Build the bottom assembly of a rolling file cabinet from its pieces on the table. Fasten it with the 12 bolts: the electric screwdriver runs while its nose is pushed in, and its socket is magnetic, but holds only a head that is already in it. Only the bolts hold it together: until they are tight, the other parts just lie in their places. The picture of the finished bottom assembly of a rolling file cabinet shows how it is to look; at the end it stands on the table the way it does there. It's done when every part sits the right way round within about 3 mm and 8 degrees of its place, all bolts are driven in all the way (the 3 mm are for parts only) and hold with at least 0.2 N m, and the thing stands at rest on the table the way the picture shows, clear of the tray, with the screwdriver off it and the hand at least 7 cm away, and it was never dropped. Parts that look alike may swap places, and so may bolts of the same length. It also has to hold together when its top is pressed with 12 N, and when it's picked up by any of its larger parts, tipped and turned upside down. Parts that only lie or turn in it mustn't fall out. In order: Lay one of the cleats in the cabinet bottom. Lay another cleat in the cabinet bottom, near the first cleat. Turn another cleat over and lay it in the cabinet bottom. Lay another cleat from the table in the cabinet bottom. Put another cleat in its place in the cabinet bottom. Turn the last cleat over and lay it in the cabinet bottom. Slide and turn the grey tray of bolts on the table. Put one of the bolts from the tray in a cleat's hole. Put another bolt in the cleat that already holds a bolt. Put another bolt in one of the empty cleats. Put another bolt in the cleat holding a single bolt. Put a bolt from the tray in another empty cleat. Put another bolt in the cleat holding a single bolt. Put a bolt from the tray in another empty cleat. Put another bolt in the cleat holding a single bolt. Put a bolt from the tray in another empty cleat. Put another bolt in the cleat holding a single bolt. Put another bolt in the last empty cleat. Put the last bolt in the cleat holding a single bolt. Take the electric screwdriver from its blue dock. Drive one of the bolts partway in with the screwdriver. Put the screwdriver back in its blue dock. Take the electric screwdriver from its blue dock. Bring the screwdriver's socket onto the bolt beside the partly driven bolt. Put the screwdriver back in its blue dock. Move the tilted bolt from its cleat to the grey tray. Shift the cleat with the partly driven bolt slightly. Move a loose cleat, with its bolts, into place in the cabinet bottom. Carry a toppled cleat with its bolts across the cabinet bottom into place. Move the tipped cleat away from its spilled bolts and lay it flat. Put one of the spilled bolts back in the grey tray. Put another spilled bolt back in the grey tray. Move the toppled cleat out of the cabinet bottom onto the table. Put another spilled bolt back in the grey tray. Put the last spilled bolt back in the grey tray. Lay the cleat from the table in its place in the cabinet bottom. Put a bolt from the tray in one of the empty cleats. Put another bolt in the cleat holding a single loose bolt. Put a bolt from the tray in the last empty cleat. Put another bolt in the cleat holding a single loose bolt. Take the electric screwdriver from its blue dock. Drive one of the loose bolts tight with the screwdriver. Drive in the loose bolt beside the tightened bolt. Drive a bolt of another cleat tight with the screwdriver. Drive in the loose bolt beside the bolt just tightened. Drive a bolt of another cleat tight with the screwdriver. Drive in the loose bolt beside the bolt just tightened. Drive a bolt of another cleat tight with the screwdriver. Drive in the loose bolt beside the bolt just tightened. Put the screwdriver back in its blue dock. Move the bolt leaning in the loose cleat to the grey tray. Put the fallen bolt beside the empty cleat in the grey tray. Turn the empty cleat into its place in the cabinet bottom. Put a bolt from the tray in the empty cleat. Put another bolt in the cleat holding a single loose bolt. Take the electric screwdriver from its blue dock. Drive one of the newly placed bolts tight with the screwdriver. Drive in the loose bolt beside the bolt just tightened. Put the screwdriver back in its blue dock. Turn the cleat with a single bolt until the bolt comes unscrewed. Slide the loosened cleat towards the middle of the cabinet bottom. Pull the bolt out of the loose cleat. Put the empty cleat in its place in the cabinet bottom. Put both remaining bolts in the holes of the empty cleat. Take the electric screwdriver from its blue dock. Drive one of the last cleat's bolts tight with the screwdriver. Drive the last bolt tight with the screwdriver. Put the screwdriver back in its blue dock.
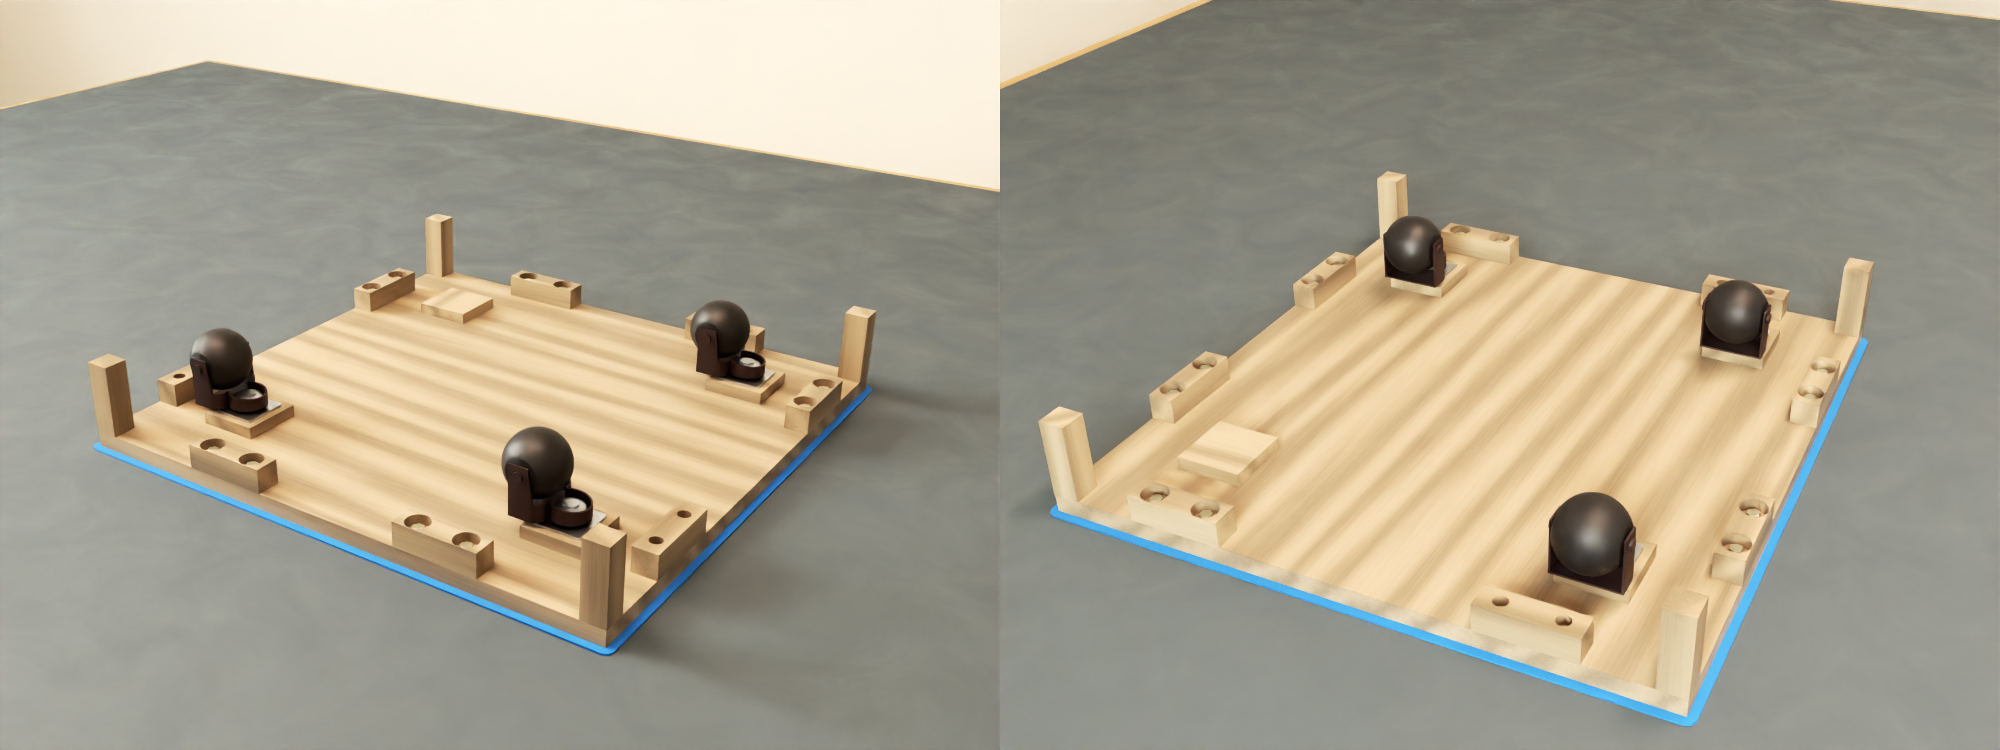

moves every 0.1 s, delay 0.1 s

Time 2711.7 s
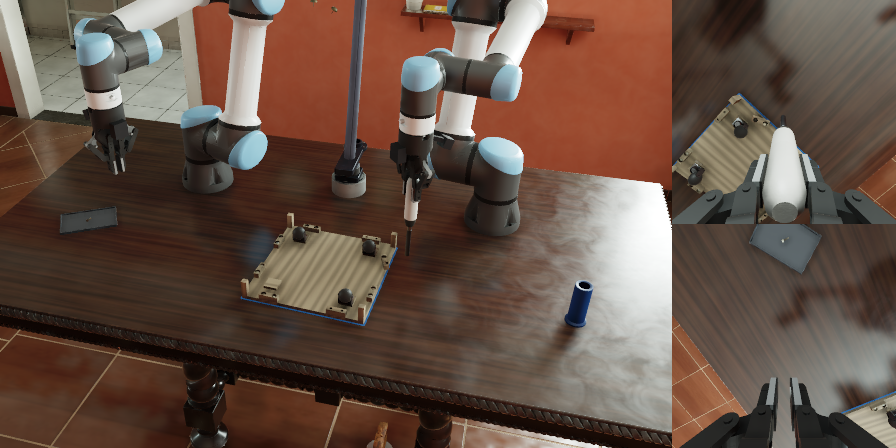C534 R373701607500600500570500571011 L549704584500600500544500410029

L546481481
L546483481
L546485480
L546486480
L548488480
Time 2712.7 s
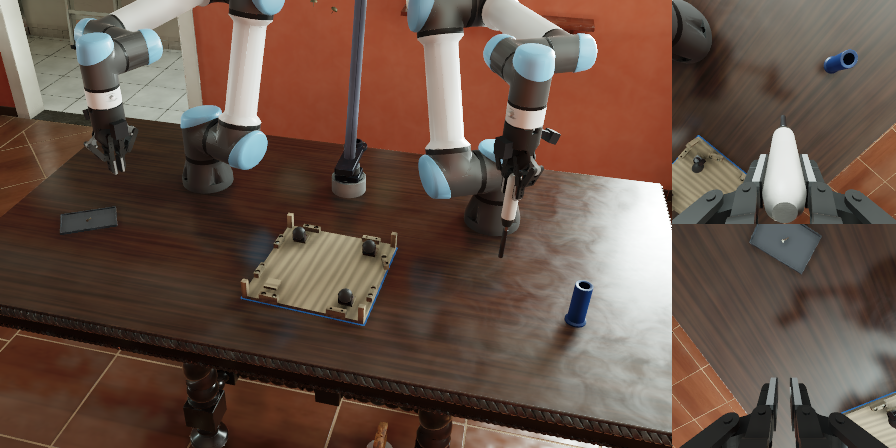C534 R373701607500600500570500571011 L600691562500600500544500410029

L549498480
L549500480
L548500481
L548500481
L543499483
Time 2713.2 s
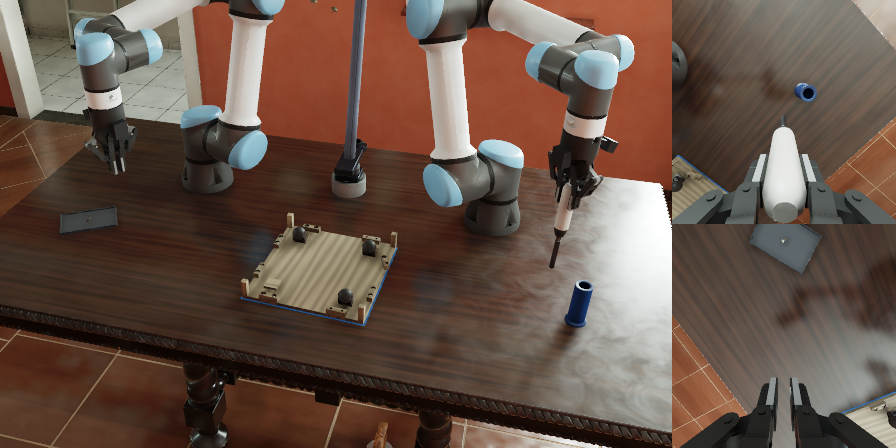C534 R373701607500600500570500571011 L625691552500600500544500410029

L536500486
L525499490
L515500493
L507499496
hold
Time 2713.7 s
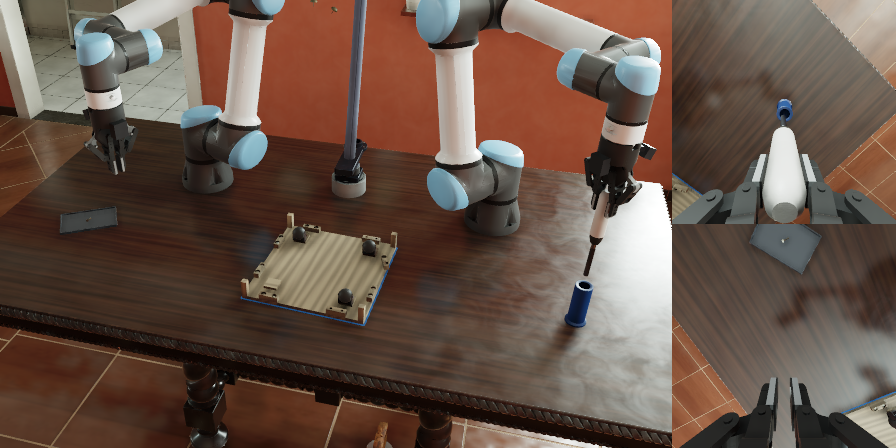C534 R373701607500600500570500571011 L638691547500600500544500410029

hold
L500499500
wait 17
L500501500
L500504499
L500508499
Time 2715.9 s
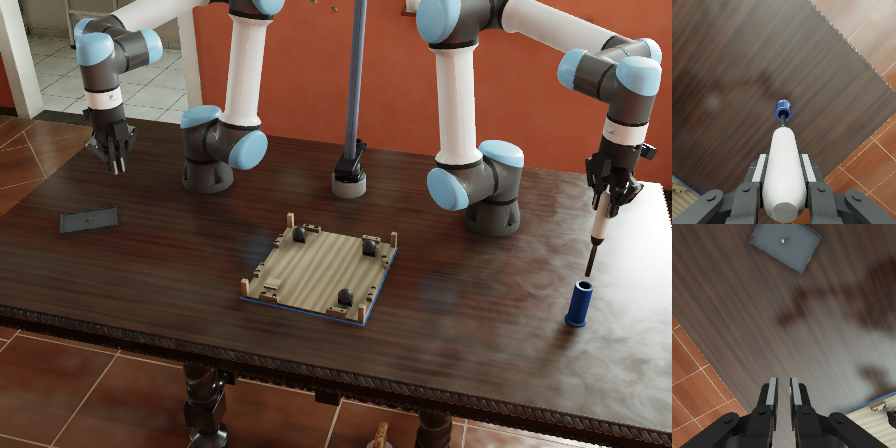C534 R373701607500600500570500571011 L638692547501600500544500410029

L500510499
L500513499
L499514500
L499516500
L500517500
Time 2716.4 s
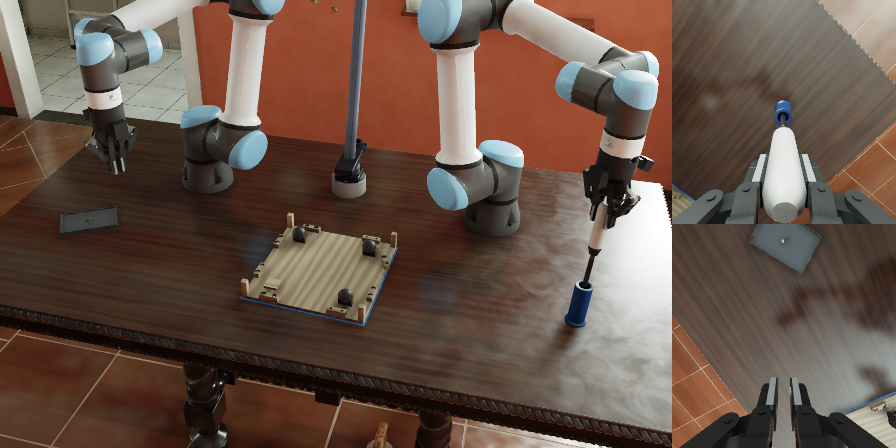C534 R373701607500600500570500571011 L638699546501600500544500410029

L500523500
L499529500
L500532500
L501530500
L500525500
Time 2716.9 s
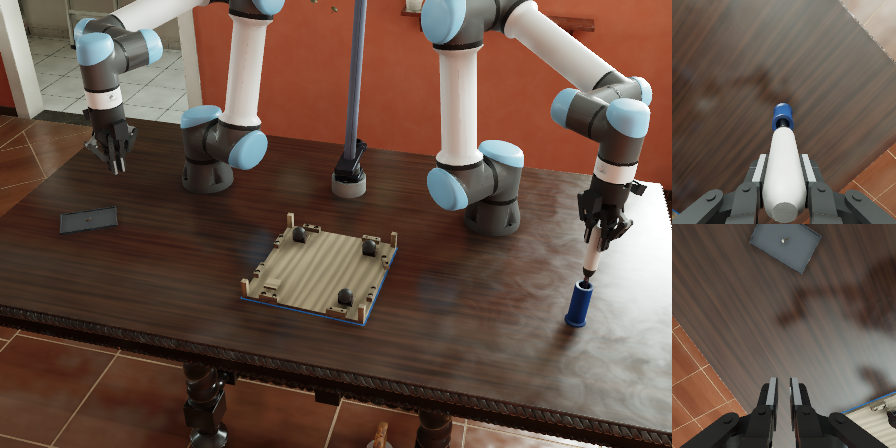C534 R373701607500600500570500571011 L638715546500600500544500410029

L499518499
L499512500
L500508500
L500505500
L500503499
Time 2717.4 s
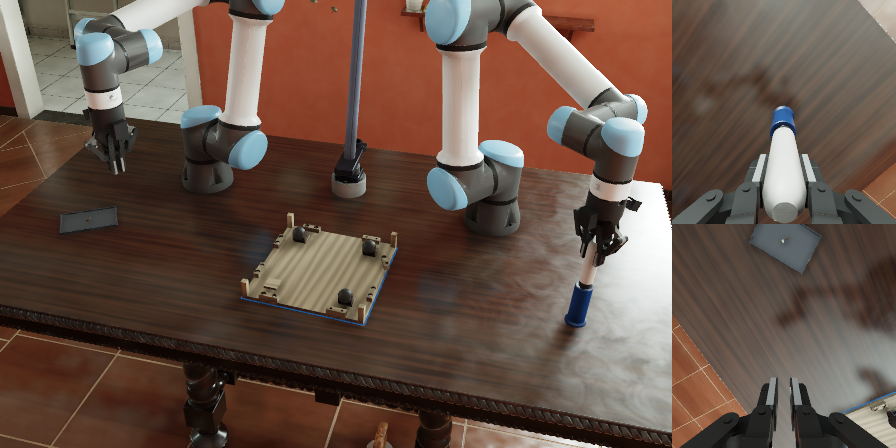C534 R373701607500600500570500571011 L637722546501600501544501410029

L500502499
hold
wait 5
L500502499499500500533
hold
hold
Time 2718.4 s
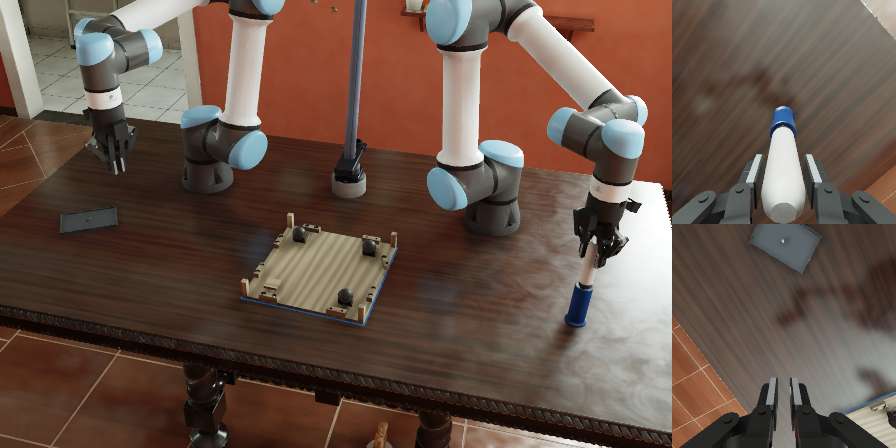C534 R373701607500600500570500571011 L637723546500600501544501410064

hold
L501498500499500499460
L501494500499500500460
L500489500500500500500
L500481501500500500531
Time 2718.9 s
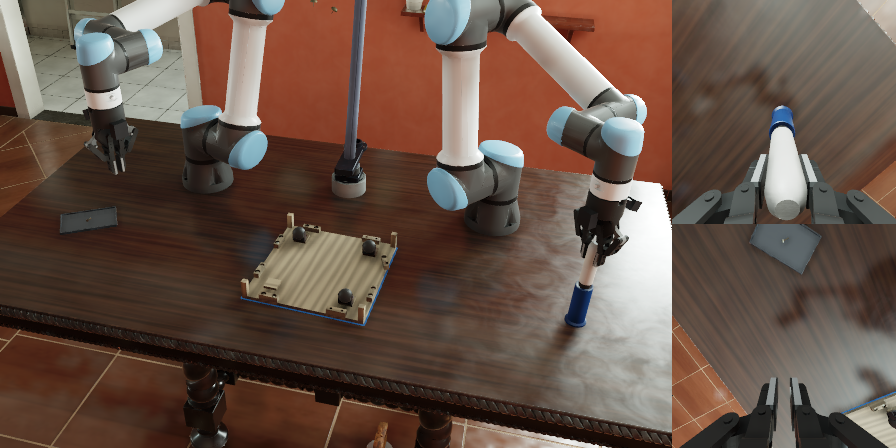C534 R373701607500600500570500571011 L638720546501600500544500410029

L500473501
L500466501
L500465500
L500469499
L500476499
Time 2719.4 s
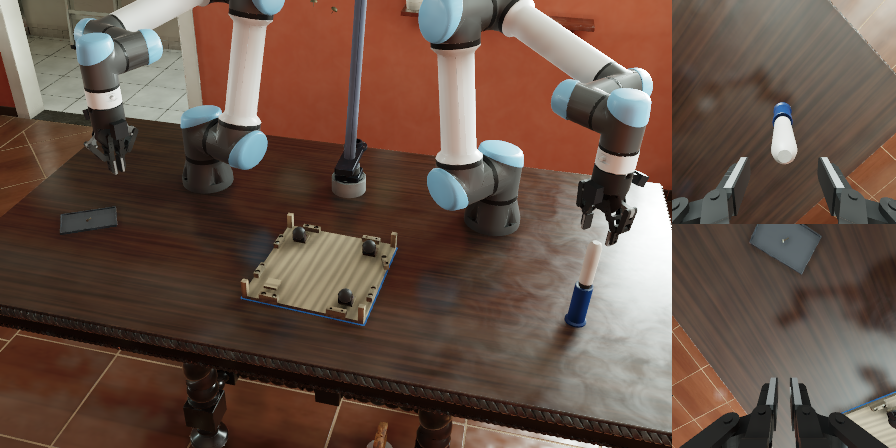C534 R373701607500600500570500571011 L638703546501600499544499410062

L500484499
L500490499
hold
L500499500
hold
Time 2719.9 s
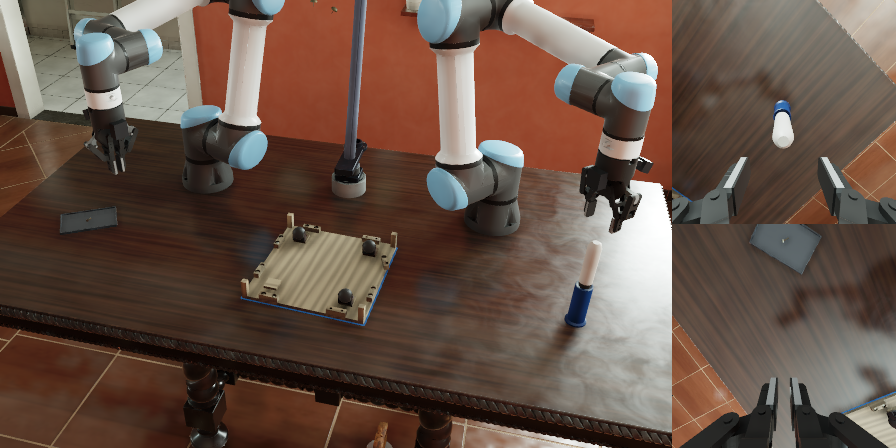C534 R373701607500600500570500571011 L637699546501600500544499410062

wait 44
L498500501500498500500
L495501503500496500500
L491503506500494500500
L487505508500490500500
L482506510500486500500
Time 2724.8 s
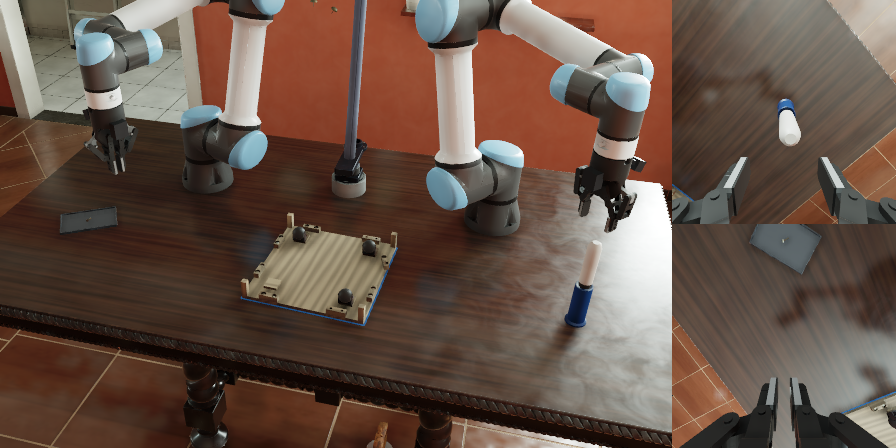C534 R373701607500600500570500571011 L634700549501600500553499415062

L478507512500483500500
L475508513500482500500
L475507513500482500500
L475507514500481500500
L475507514500481501500
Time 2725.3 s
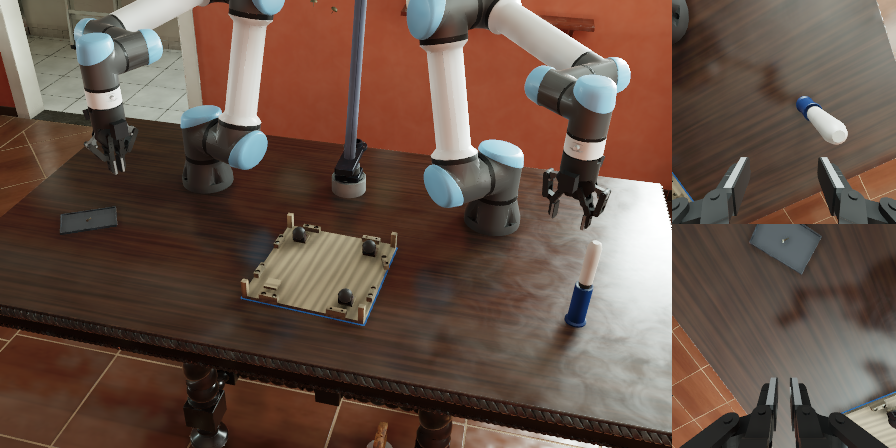C534 R373701607500600500570500571011 L621704556502600500578499438062

L475507514500481501500
L476508513501481501460
L476509513501481500460
L476510513500482500460
L475511512500482501470
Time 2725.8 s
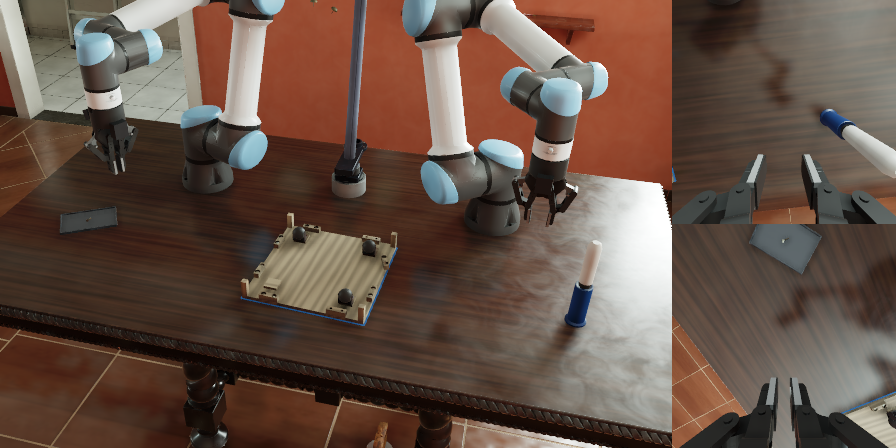C534 R373701607500600500570500571011 L608709563502600501595498469022

L474512512500481501500
L475512512500481500500
L475513512500482500500
L475512512500482501500
L475512513500481501500
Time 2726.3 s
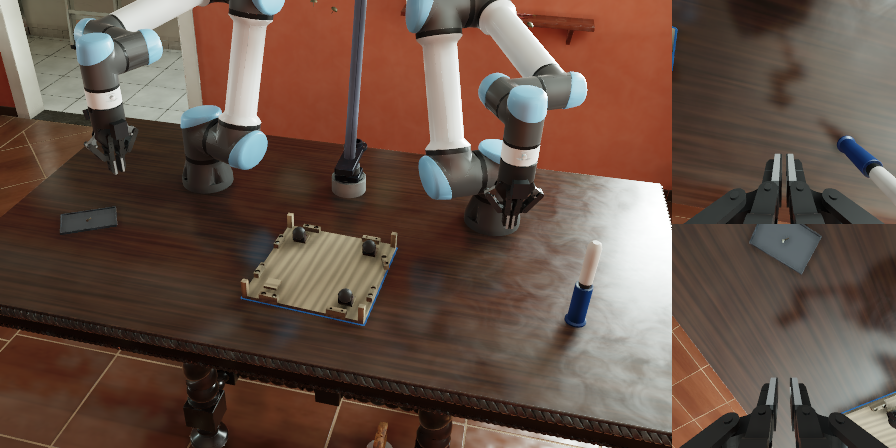C534 R373701607500600500570500571011 L594715570501600501600498504003

L476512513499481501500
L477512514499481500500
L476513514500481500500
L476513513500481501500
L476514513500481501500
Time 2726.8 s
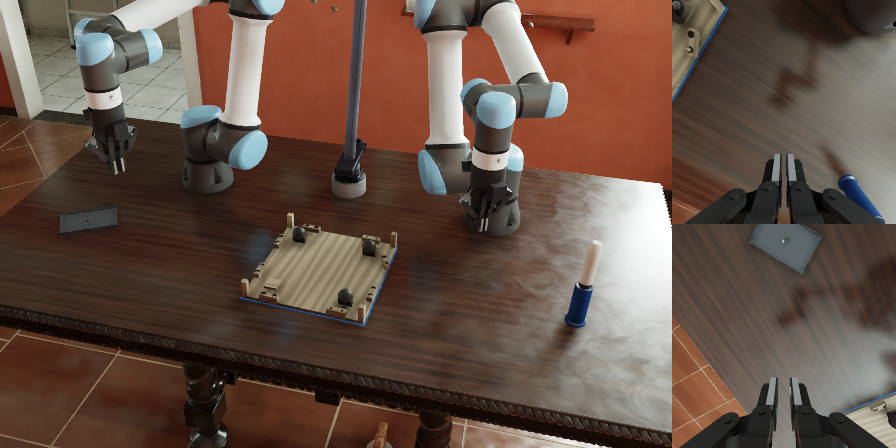C534 R373701607500600500570500571011 L581722577501600501592498539003

L477513513500481501500
L477514513500481501500
L478515512500482501500
L478516512500482500500
L478515512500481500500
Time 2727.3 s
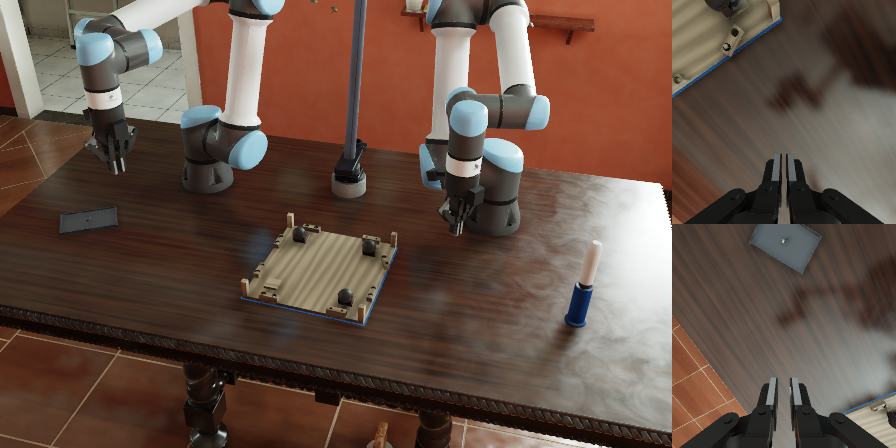C534 R373701607500600500570500571011 L569730584501600501573498569003

L478515513500481501500
L478515512499481501500
L478516511499481501500
L478517511500481501500
L478517510500481501500
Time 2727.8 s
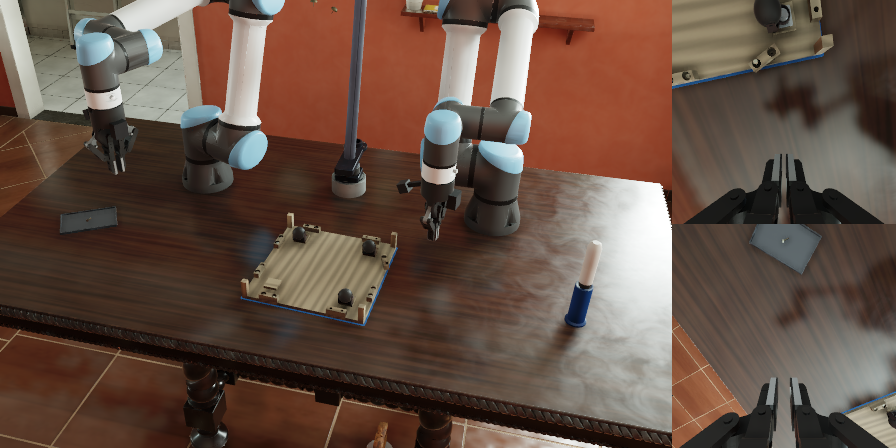C534 R373701607500600500570500571011 L557739590501600501543499590003

L478517511500481500500
L478517512500482500500
L478517512499482501500
L479517512499481501500
L479516512500481501500
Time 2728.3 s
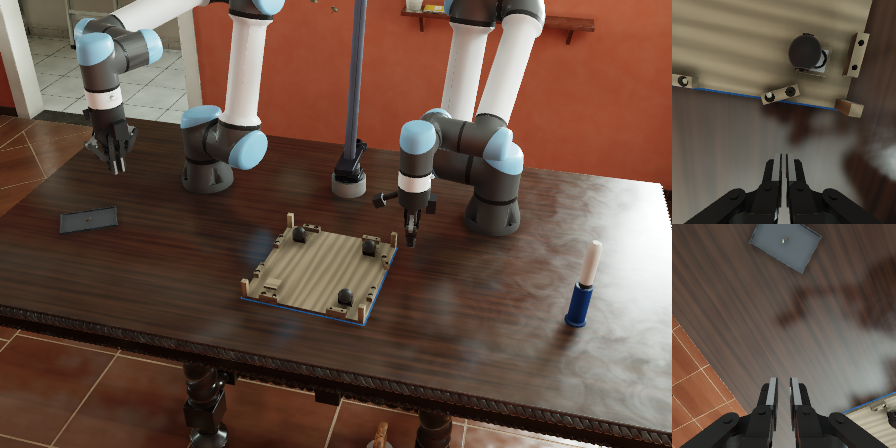C534 R373701607500600500570500571011 L546747596501600500513499599003

L481514510500483501500
L484512508500486501500
L488510506500490501500
L492507504500494501500
L496504502500497500500
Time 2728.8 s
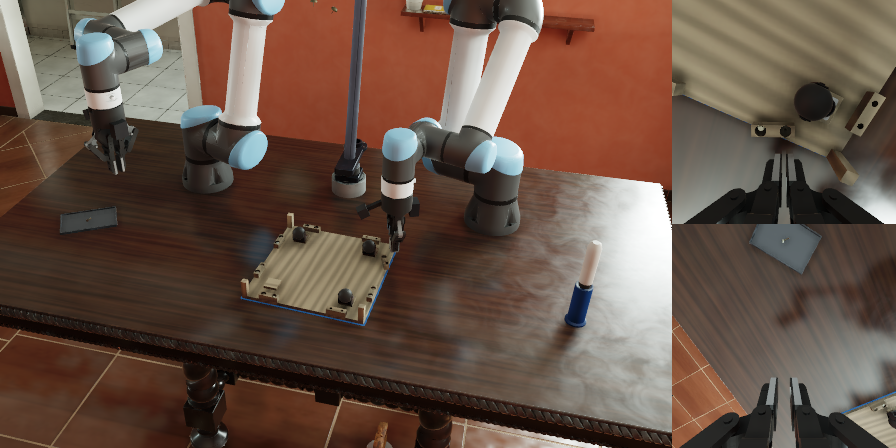C534 R373701607500600500570500571011 L537754601501600501486499599003

hold
hold
L500499500500500501500
hold
L500500500
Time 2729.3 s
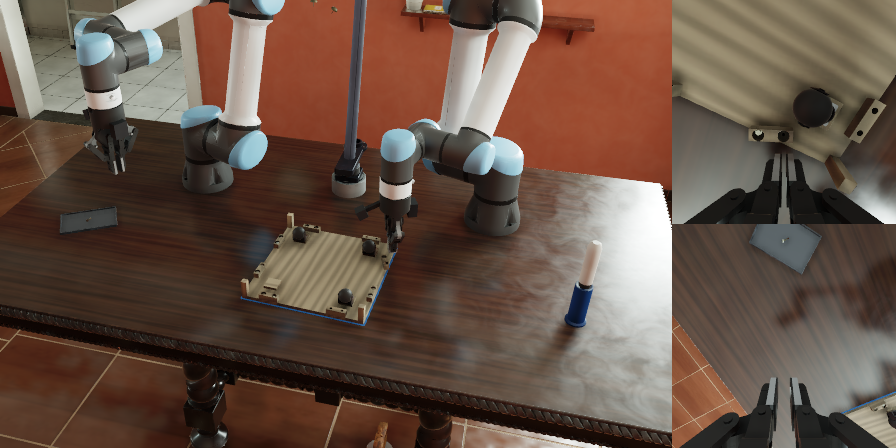C534 R373701607500600500570500571011 L537754601500600500485500599003

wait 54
L500501500
L500503501
L500507501
L500510501
L500511501
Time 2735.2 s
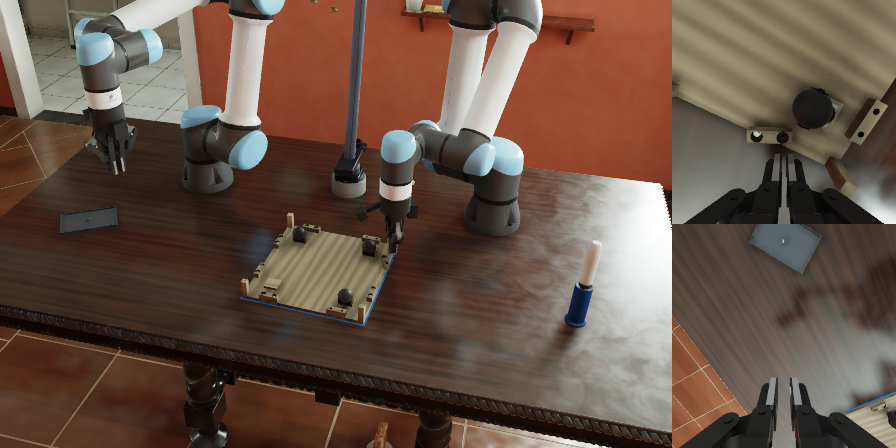C534 R373701607500600500570500571011 L537757601500600501485499599003

L500509500
L500507499
L500505500
hold
hold
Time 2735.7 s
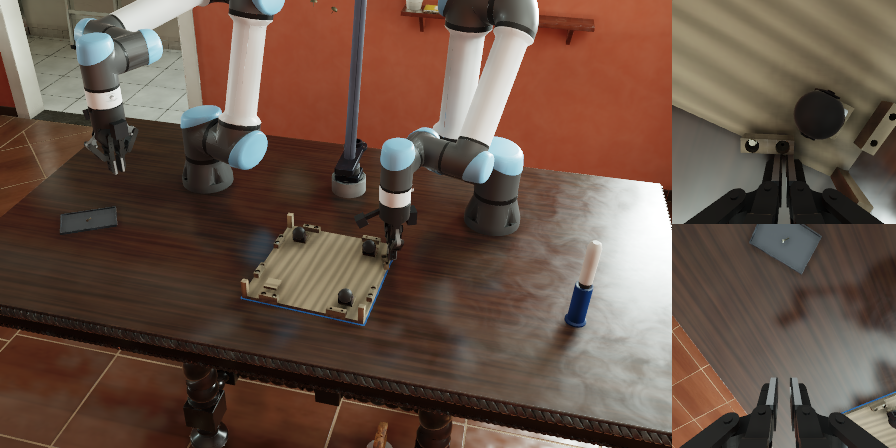C534 R373701607500600500570500571011 L537761601500600501485499599003

hold
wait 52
L500500500500498500500
L499500500500496500500
L498500500500496500500
L499500501500496500500
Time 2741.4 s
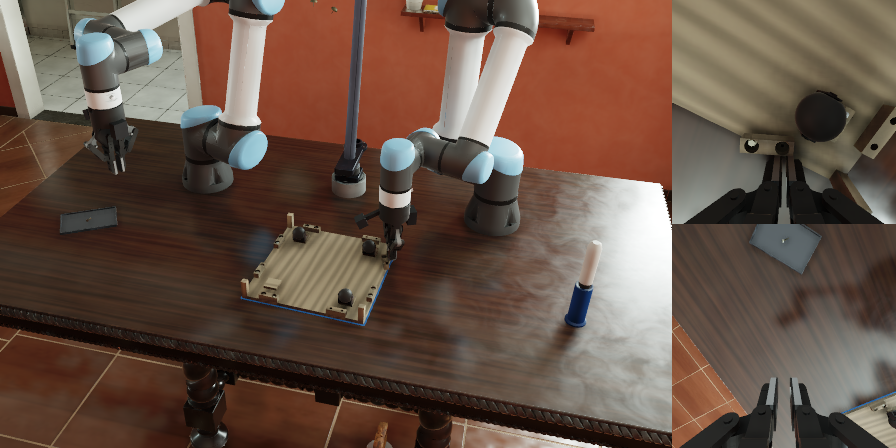C534 R373701607500600500570500571011 L536761601500600500481500598003

L499500501500495500500
L498500501500495500500
L497500501500495500500
L500500500500500500500
L500500499
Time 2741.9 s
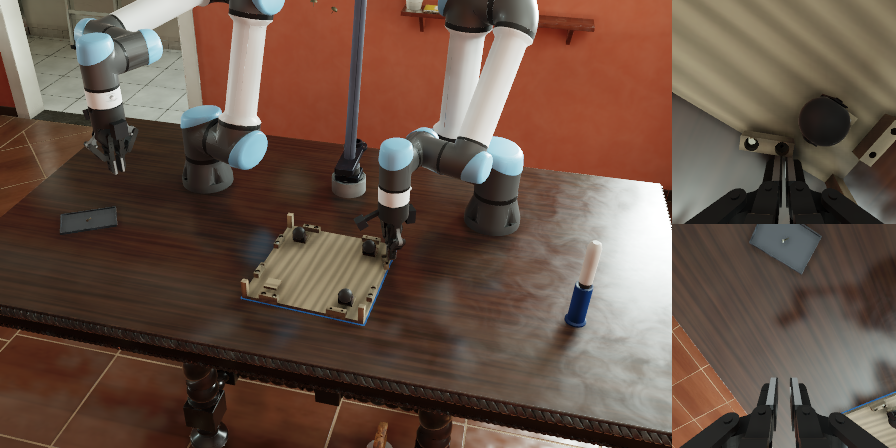C534 R373701607500600500570500571011 L536761602501600500475500597003

hold
hold
hold
hold
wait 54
L500500500500499500500
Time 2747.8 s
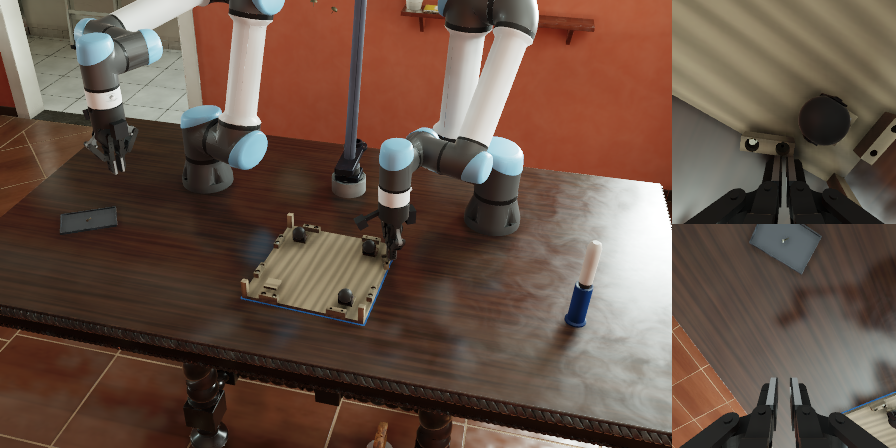C534 R373701607500600500570500571011 L536761601501600500476500597003

L499500500500498501500
L499501500500497501500
hold
hold
hold
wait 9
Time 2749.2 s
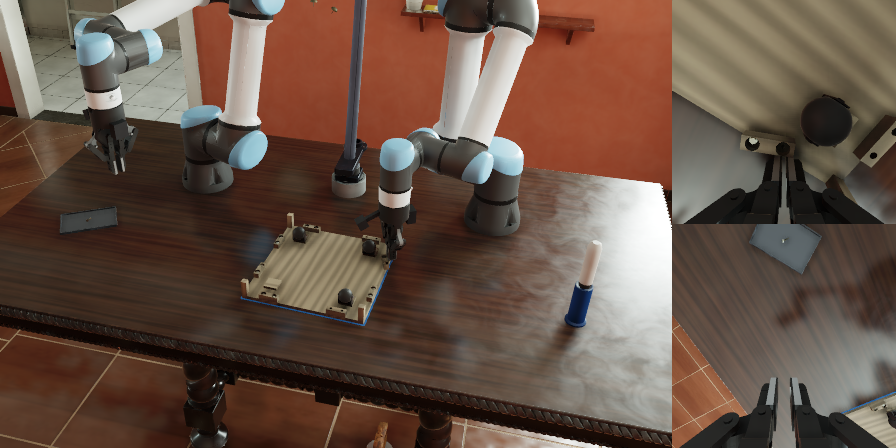C534 R373701607500600500570500571011 L536761602500600501473500596003

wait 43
L499500500500499500500
L498500500500498500500
L498500500500498500500
hold
hold
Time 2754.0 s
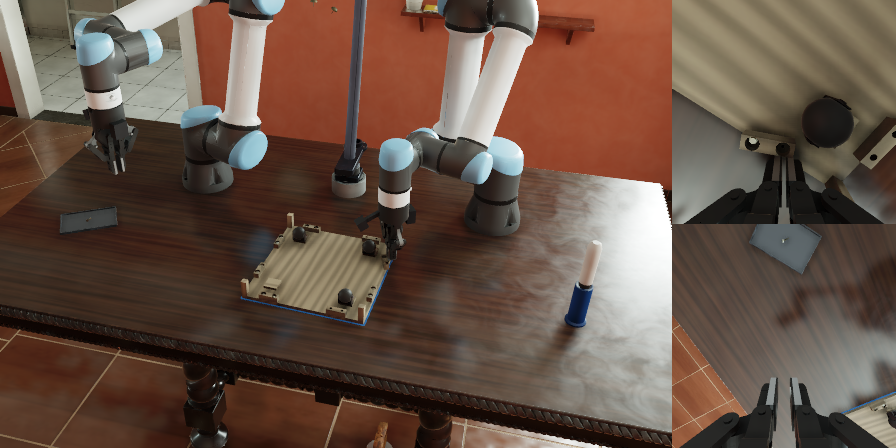C534 R373701607500600500570500571011 L536761602501600501470500596003

hold
hold
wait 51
L498500499500498501500
hold
L497500500499498501500
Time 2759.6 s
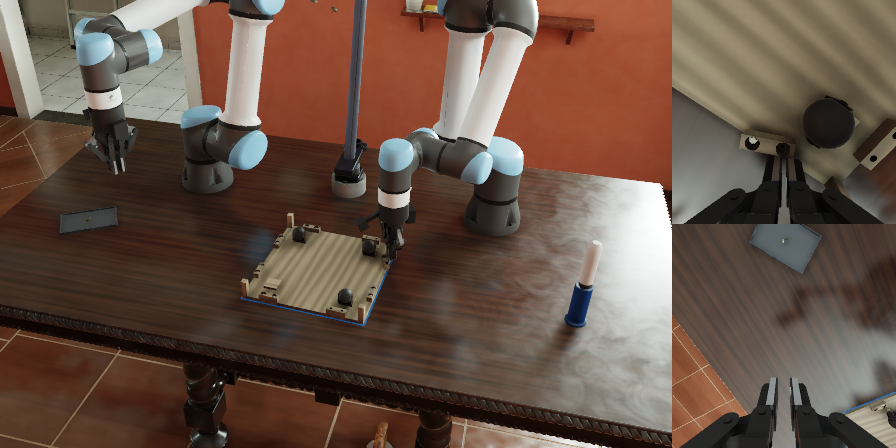C534 R373701607500600500570500571011 L536761602501600501469499595003

hold
hold
L497500499500500501500
hold
hold
hold
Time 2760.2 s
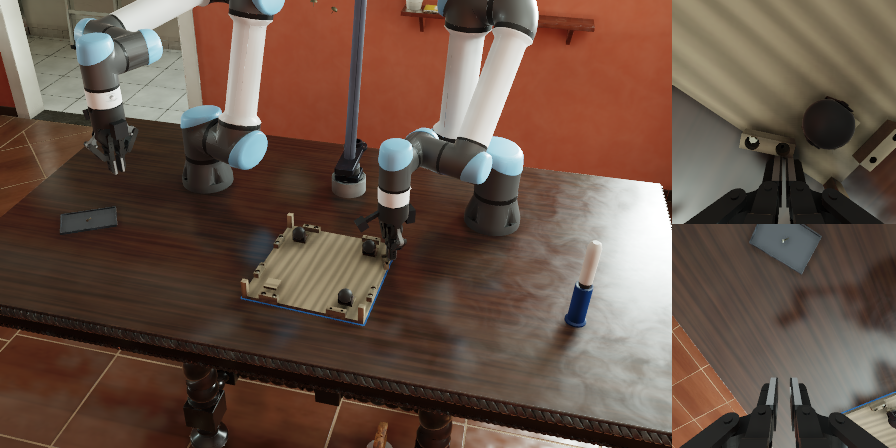C534 R373701607500600500570500571011 L536761602501600501468500595003

hold
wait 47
L497499499500499501500
L497499499500498501500
hold
hold
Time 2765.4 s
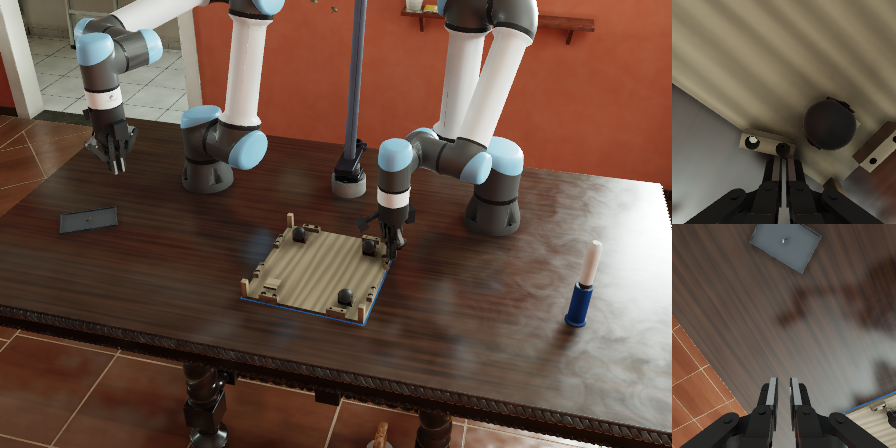C534 R373701607500600500570500571011 L536761602502600501467500594003

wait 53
L497499499499499501500
L496499499499497501500
hold
hold
hold
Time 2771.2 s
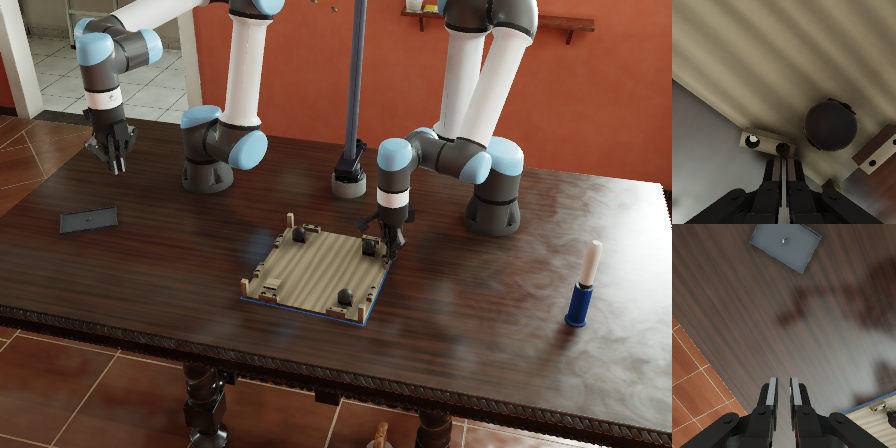C534 R373701607500600500570500571011 L536761602502600500464500593003

hold
hold
hold
hold
hold
hold
hold
hold
hold
hold
hold
hold
hold
hold
hold
hold
hold
hold
hold
hold
hold
hold
hold
hold
hold
hold
hold
hold
hold
hold
hold
hold
hold
hold
hold
hold
hold
hold
hold
hold
hold
hold
hold
hold
hold
hold
hold
hold
hold
hold
hold
hold
hold
hold
hold
hold
hold
hold
L496500499
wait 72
